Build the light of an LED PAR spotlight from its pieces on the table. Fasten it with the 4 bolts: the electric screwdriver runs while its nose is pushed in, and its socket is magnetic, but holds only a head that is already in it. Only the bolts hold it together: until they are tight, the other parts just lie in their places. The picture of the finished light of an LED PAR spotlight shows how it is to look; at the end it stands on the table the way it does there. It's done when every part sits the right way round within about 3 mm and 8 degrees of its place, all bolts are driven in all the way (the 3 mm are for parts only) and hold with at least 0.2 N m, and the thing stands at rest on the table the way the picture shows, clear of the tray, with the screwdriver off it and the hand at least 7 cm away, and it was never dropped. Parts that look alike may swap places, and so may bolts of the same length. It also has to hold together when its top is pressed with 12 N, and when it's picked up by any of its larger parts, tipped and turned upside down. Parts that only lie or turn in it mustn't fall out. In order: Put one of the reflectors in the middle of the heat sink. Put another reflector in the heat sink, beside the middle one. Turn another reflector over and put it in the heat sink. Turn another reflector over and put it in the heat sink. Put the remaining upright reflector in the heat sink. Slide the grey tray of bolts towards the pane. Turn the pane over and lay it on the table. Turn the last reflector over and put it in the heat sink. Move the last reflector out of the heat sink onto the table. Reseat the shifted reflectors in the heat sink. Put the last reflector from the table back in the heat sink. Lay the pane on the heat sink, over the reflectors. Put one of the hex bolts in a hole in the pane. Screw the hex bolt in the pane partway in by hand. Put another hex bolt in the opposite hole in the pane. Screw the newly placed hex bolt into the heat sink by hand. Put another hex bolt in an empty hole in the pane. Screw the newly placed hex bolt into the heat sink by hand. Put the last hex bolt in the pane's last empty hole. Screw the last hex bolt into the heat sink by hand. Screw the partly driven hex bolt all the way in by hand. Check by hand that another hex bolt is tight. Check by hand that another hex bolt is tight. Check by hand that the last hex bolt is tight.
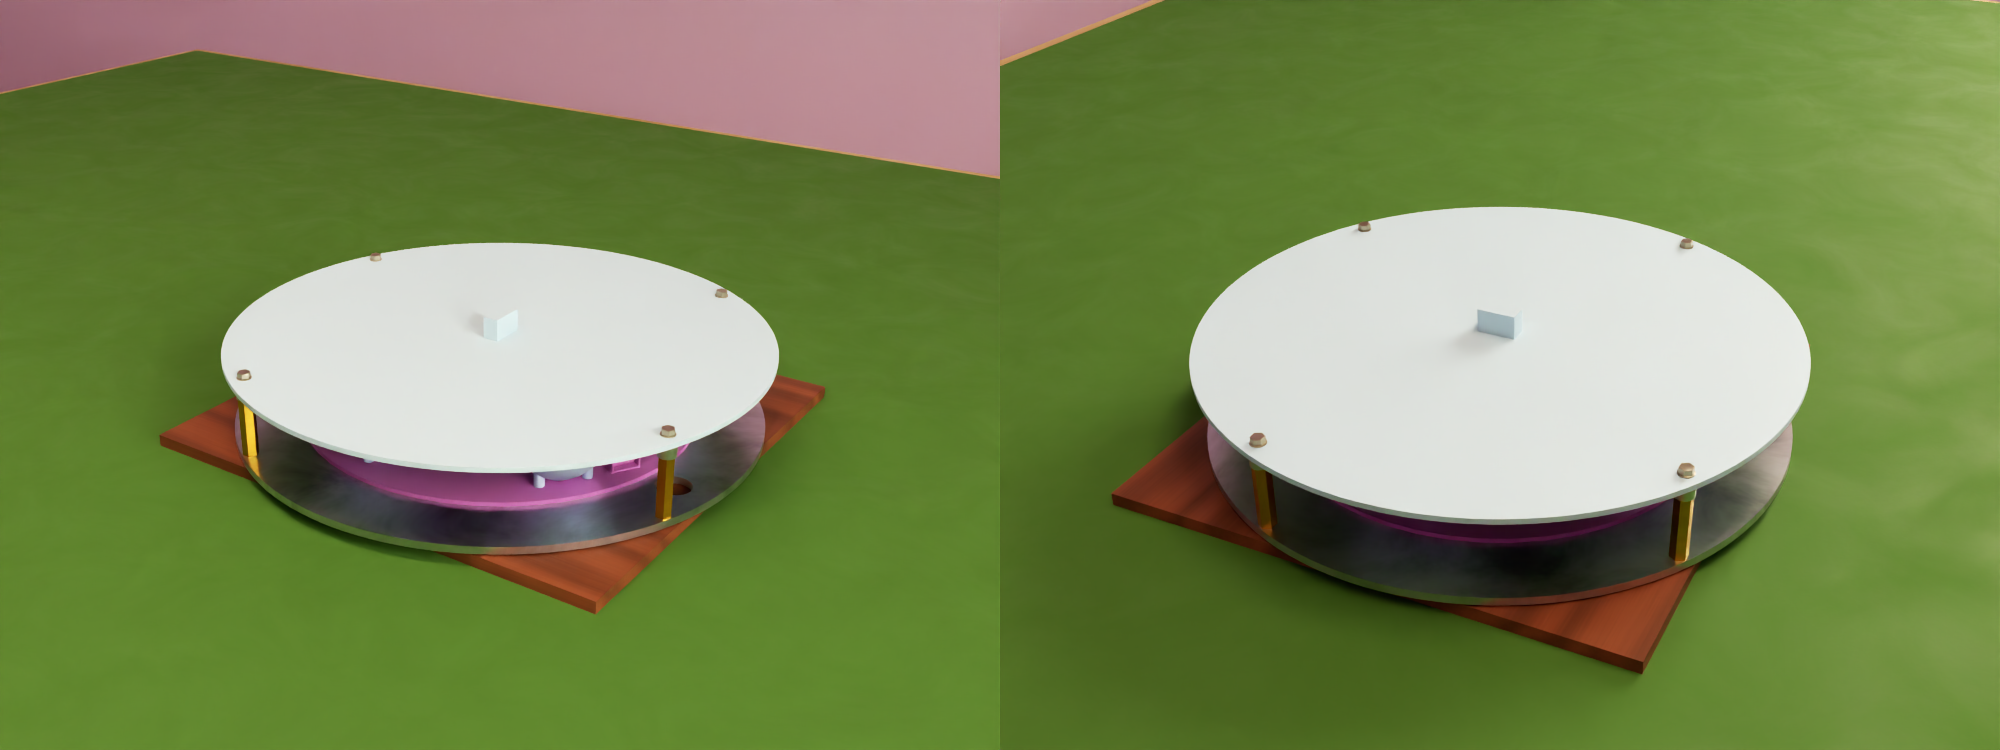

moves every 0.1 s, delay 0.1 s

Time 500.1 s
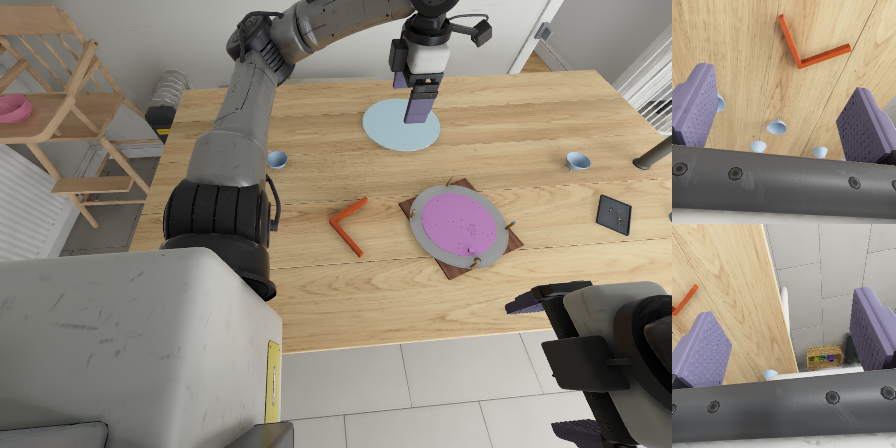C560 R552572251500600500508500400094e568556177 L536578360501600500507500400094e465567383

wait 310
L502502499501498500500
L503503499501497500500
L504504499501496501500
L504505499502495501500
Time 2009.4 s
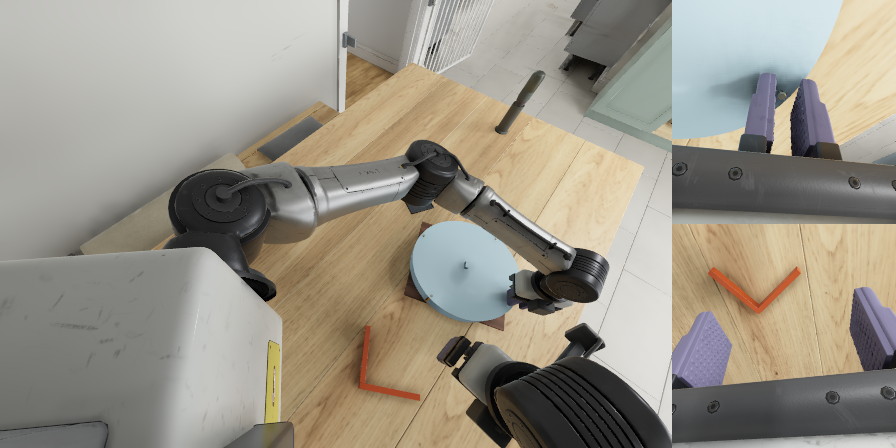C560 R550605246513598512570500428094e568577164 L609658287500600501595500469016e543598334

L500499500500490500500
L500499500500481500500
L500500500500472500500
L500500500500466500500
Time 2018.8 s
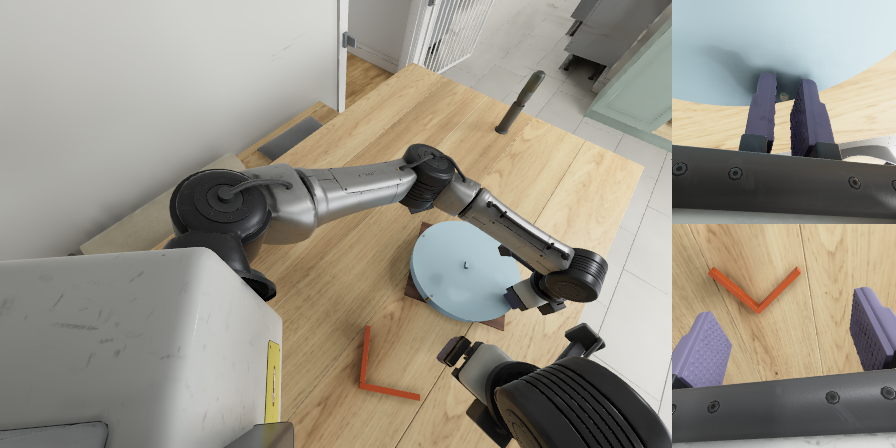C560 R550605246513598512570500428094e568577165 L608658287499600501595501532015e543600334

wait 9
L500500500500500500484
hold
hold
hold
hold
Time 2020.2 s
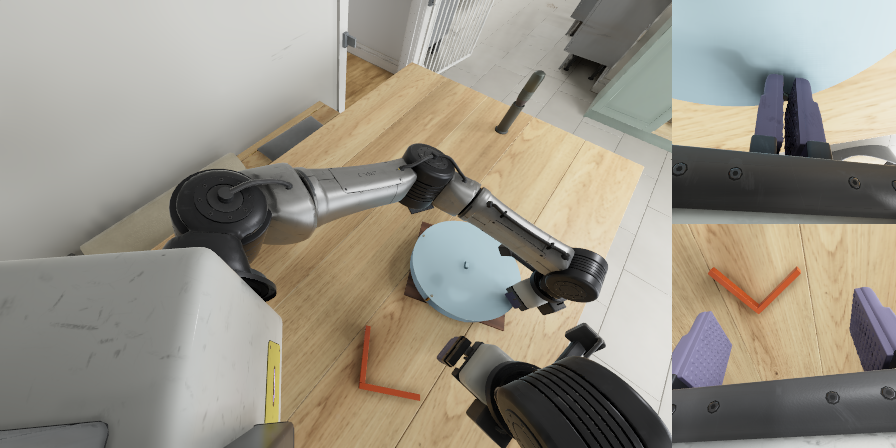C560 R550605246513598512570500428094e568577165 L608658287499600501595501532005e543600334

hold
L500500500500502500500
L500500500500520500500
L500500500500541500500
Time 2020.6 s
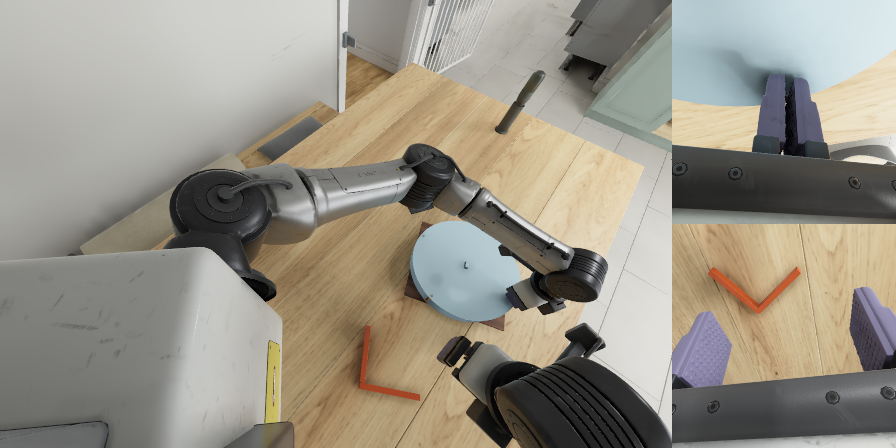C560 R550605246513598512570500428094e568577165 L608658287499600501596501529005e543599334

L500500500500553500500e502492502
L500500500500556500500
L500500500500557500500
L500500500500556500500
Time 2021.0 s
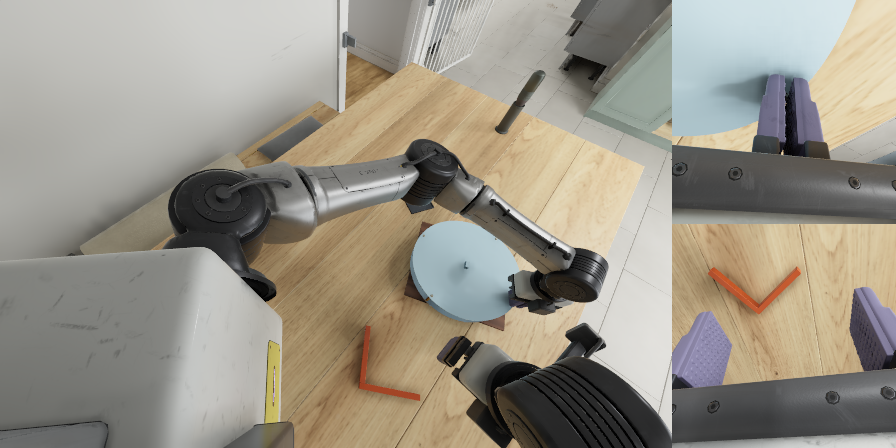C560 R550605246513598512570500428094e568577165 L609658287500600501590500456005e543597334

L500500500500556500500e501493501
L500500500500556500500
L500500500500556500500
L500500500500556500500
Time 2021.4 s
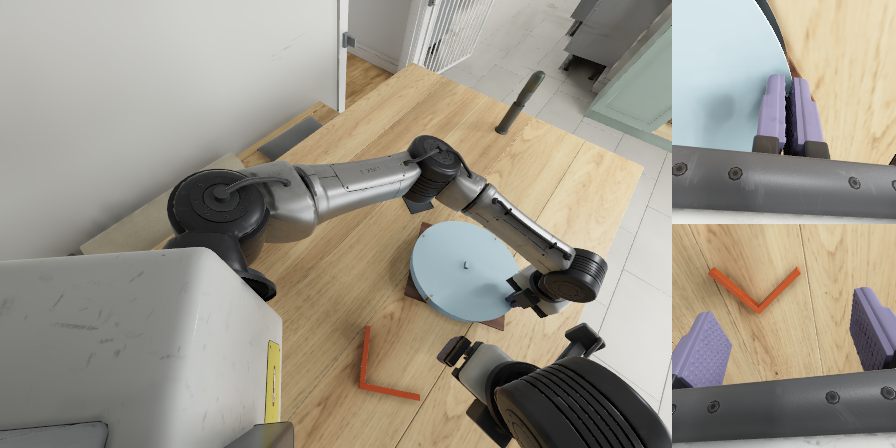C560 R550605246513598512570500428094e568577165 L609658287501600500531500405005e544595334

L500500500500557500500e502493500
L501500500500557500500
L501500500500556500500
L500500500500556500500
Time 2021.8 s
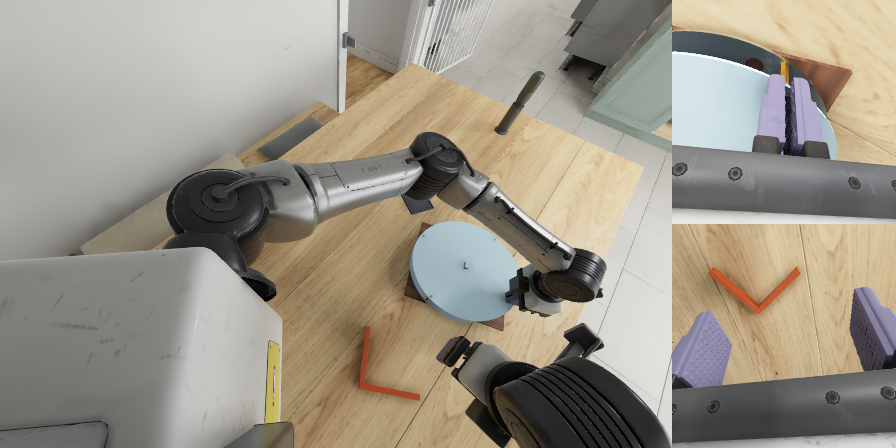C560 R550605246513598512570500428094e568577164 L609659286501600499452500412005e544593334

L500500500500556500500e502495500
L500500500500556500500
L500500500500556500500
L500500500500556500500
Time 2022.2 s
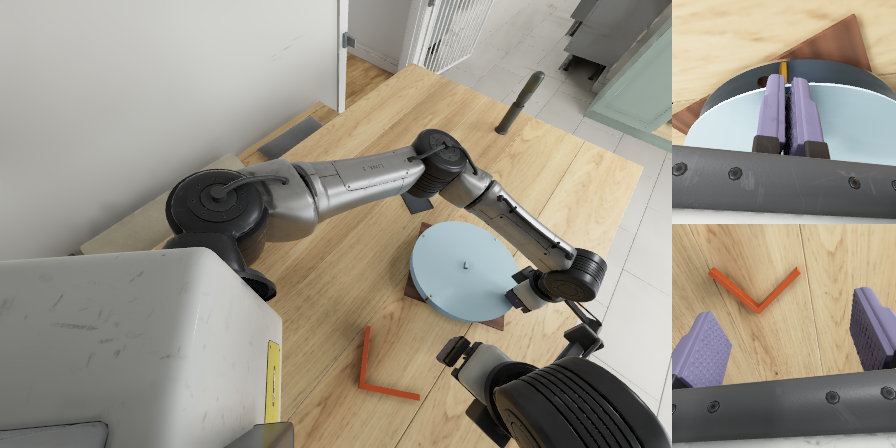C560 R550605246513598512570500428094e568577164 L608658286501600498404500473005e545592334

L500500500500557500500e502494500
L500500500500556500500
L500500500500556500500
L500500500500556500500
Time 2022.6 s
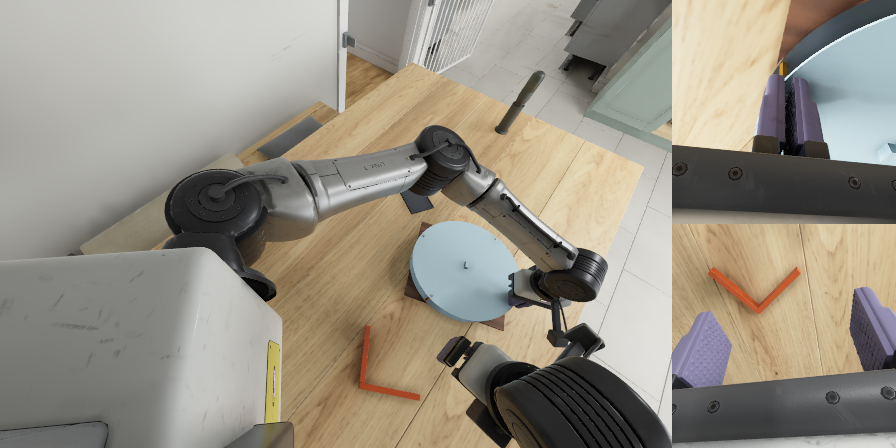C560 R550605246513598512570500428094e568577165 L608658286499600498414500551005e546590334

L500500500500557500500e501495500
L500500500500557500500
L500500500500556500500
L499500500500553500514
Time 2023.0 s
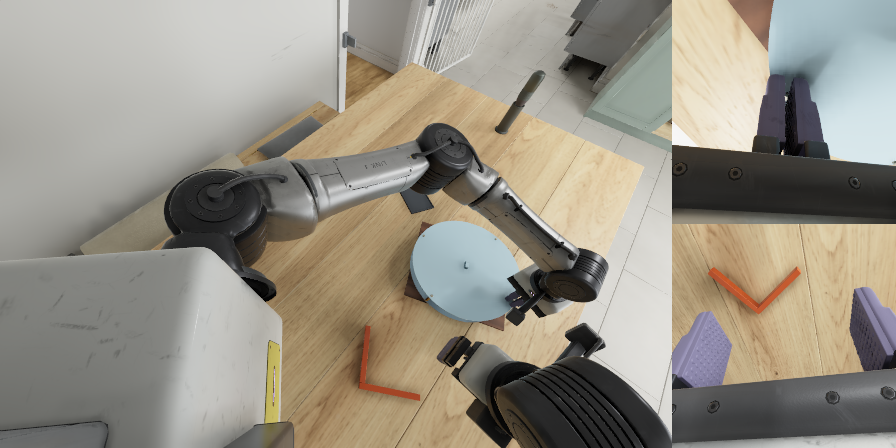C560 R550605246513598512570500428094e568577165 L608658287498600499478500597005e546588334

L499500500500536500511
L499500500500515500500
hold
hold
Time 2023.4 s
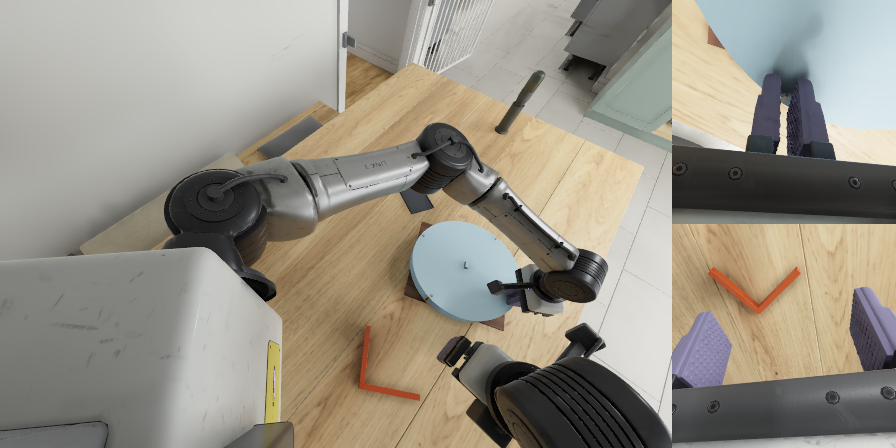C560 R550605246513598512570500428094e568577165 L607658287499600500520500598018e546588334

hold
L501500500500497500500
L501500500500480500500e501498499
L500500500500459500500
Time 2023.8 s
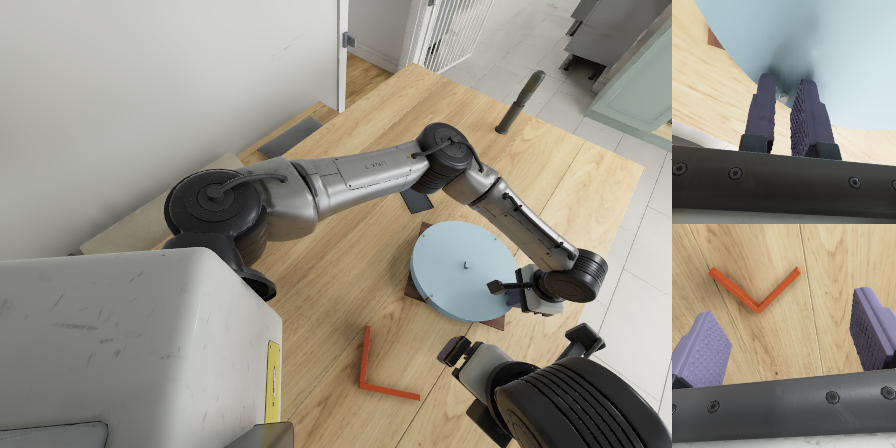C560 R550605246513598512570500428094e568577165 L608658287499600500515500599016e546588334

L500499500500447500500
L499500500500444500500e499502501
L500500500500444500500
L500500500500443500500
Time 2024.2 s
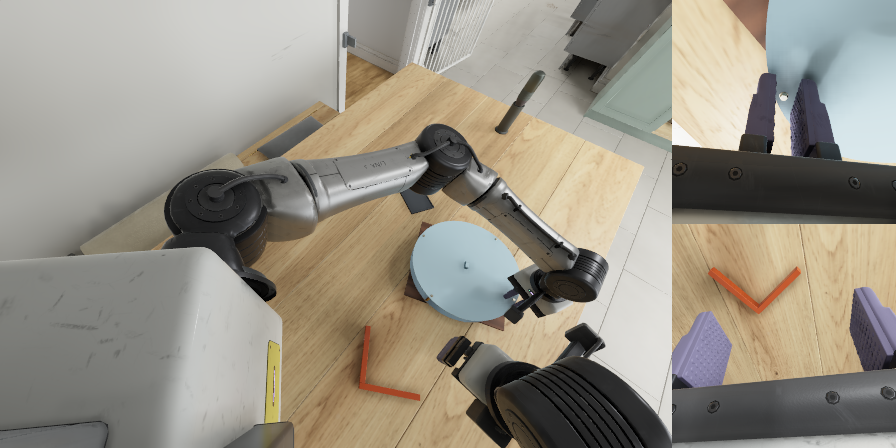C560 R550605246513598512570500428094e568577165 L608658286499600499445500583016e546589334

L500500500500443500500
L500500500500444500500e499502500
L501500500500444500500
L501500500500444500500
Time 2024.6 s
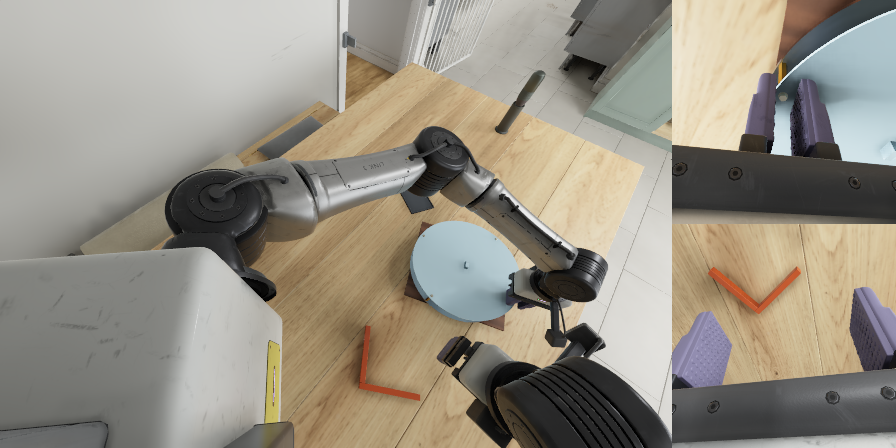C560 R550605246513598512570500428094e568577164 L608658286500600498401500517016e545591334

L499501500500444500500e499503500
L499500500500444500500
L500500500500444500500
L500501500500444500500
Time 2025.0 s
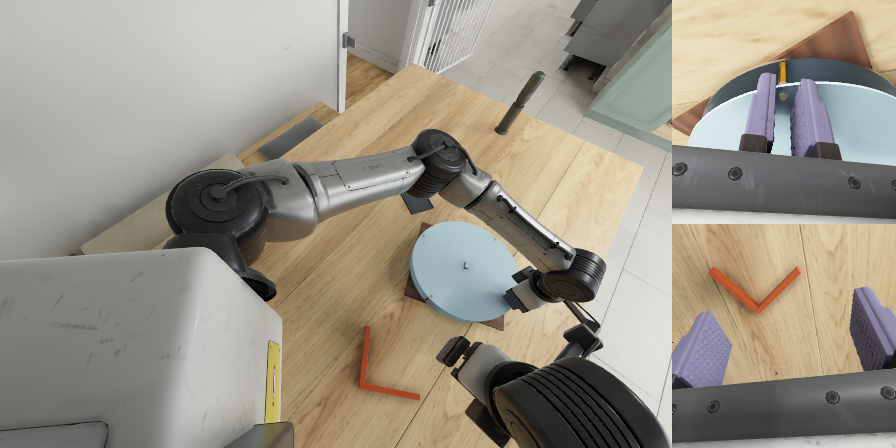C560 R550606246513598512570500428094e568577164 L608659286501600498419500441016e544593334

L500500499500443500500e500503500
L500500500500443500500
L501500500500444500500
L500500500500444500500e499504500
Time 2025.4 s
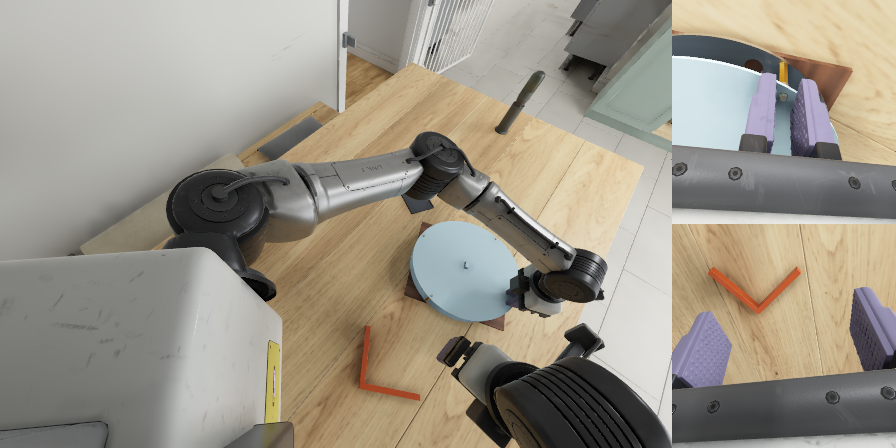C560 R550605246513598512570500428094e568577164 L609658286502600500487500401016e544594334

L500501500500444500500
L500499500500444500500
L500500501500444500500e498504500
L500500500500444500500
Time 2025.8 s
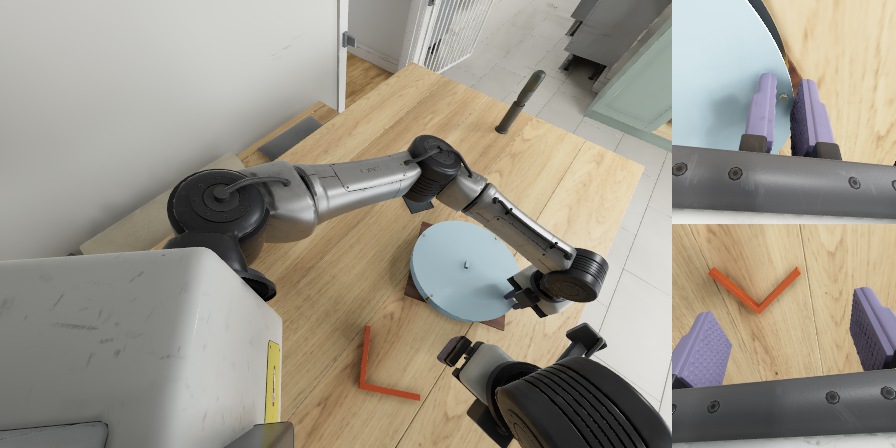C560 R550604246513598512570500428094e568577165 L609658287501600501562500422016e544596334

L500500500500444500500
L500500500500444500500
L500500500500444500500e498504499
L500500500500446500500
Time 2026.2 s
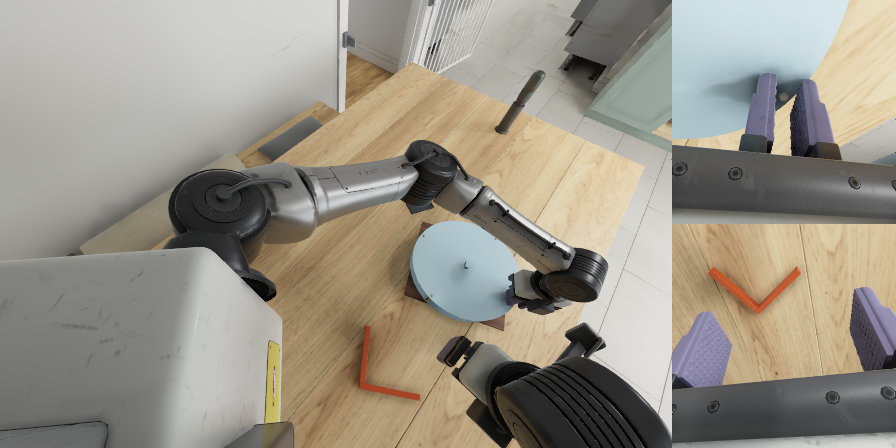C560 R550605246513598512570500428094e568577165 L609658287500600501600500491016e543599334

L500500499500464499500
L500501499500485500500
L500500500500497500500
hold
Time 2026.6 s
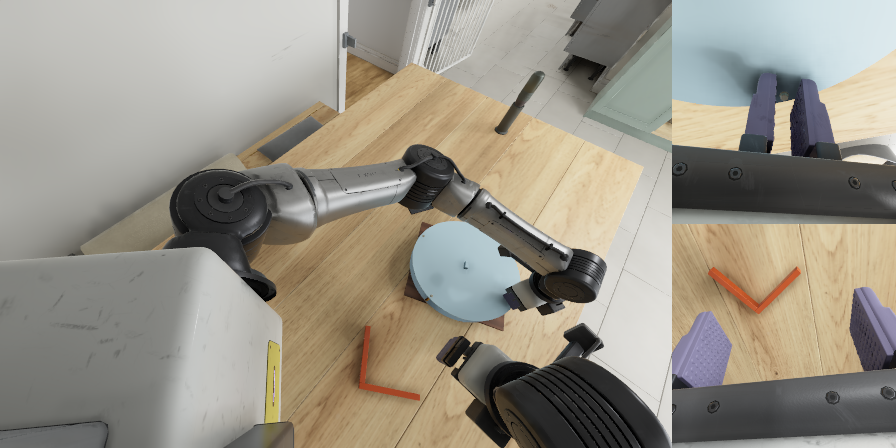C560 R550605246513598512570500428094e568577164 L608659287499600501595501533016e543600333

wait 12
L500500500500500500484
hold
hold
hold
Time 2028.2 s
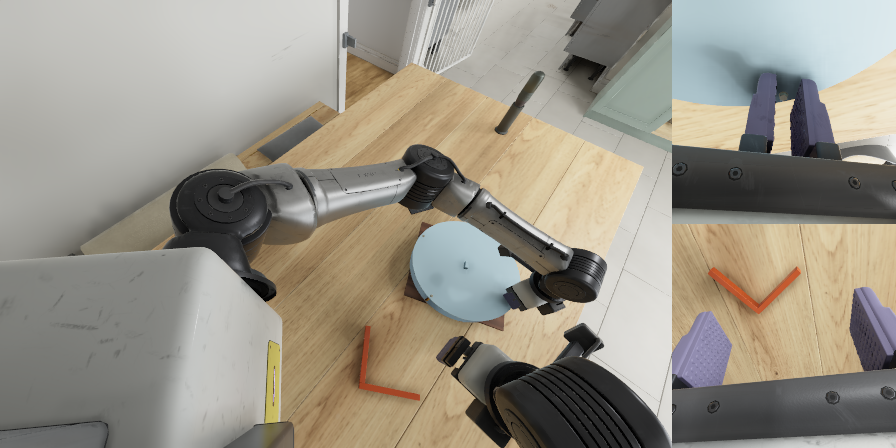C560 R550605246513598512570500428094e568577164 L608658287499600501595500533016e542600334

hold
hold
L500500500500507500500
L500500500500527500500
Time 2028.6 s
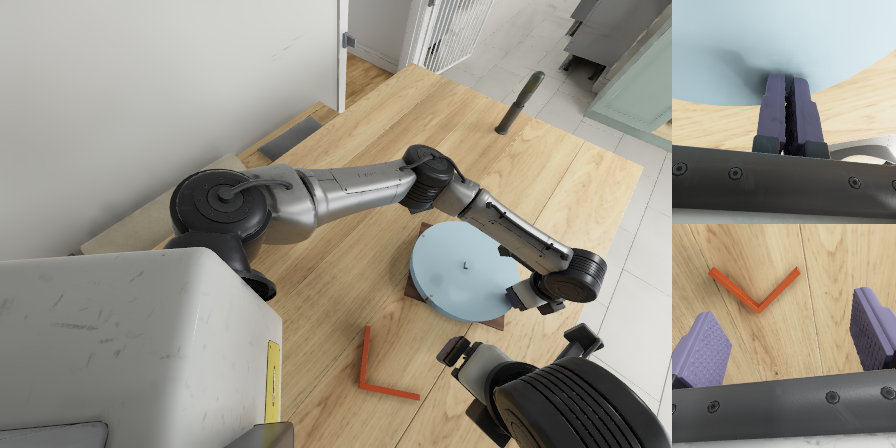C560 R550605246513598512570500428094e568577164 L608658287499600501595500532005e542600334

L500500500500546500500e502493502
L500500500500554500500
L500500500500555500500
L500500500500556500500
